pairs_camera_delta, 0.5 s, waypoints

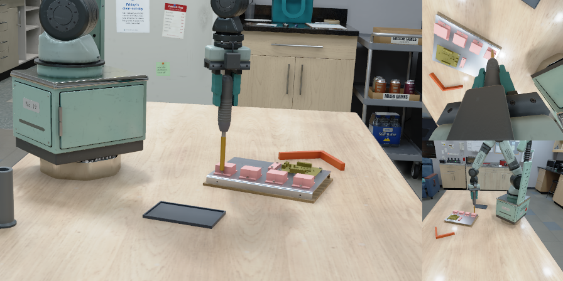R 32 -93 1608, -4 97 25, -96 3 -29, 31. Camera 502, 4 -97 -24

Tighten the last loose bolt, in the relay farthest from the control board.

position x=+0 y=+3 z=+0 rotation rx=+0.1 ry=+0.0 rz=+0.1 grip=-31
